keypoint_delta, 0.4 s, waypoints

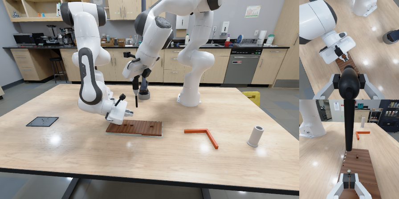R -112 441 675, 96 28 2, 2 0 -100, 2. L -73 222 673, -44 85 30, 56 -1 83, 33. Camera 532, -1 46 89, 100 1 0

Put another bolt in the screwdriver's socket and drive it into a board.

R511498499504488491504488500 L494502501476501466514500517
